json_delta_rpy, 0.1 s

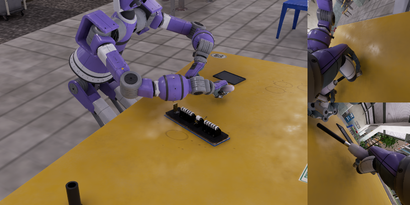R 641 38 16, 40 37 -84, 3 91 42, 0, tips 35 64 102, 20 40 65, 6 39 65, -10 38 58. L 463 58 6, 29 -10 -95, 33 94 0, 0, tips 18 -41 106, 20 -54 107, 6 -45 62, -10 -43 56. Base. Camera 1275 -1522 905, -49 73 -48, 84 54 -3

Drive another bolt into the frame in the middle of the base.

{"left": {"position": {"x": -0.4, "y": -0.2, "z": -1.5}}}
